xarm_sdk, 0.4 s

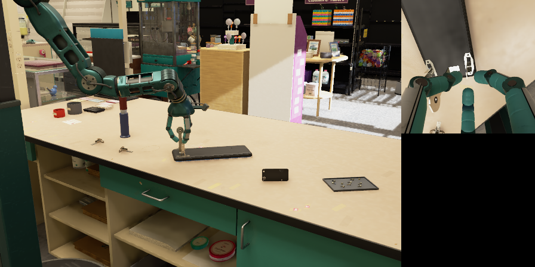R 427 -338 90, 1 0 -100, -99 -11 -1, 22, tips 0 -19 152, 17 10 153, -17 10 153. Base. Camera -691 -1284 543, 76 58 -28, 61 -79 -1
arm.set_servo_cartesian([426.8, -337.6, 90.1, -179.3, -0.3, -83.9])
arm.set_gripper_position(125)
arm.move_thumb(0.0, -19.0, 152.4)
arm.move_index(16.7, 9.6, 153.0)
arm.move_middle(-16.8, 9.7, 152.8)
base.move(0.0, 0.0, 0.0)

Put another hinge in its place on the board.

arm.set_servo_cartesian([426.6, -337.5, 93.9, -179.4, -0.2, -83.9])
arm.set_gripper_position(126)
arm.move_thumb(0.0, -18.8, 152.5)
arm.move_index(16.6, 10.0, 152.9)
arm.move_middle(-16.8, 9.8, 152.9)
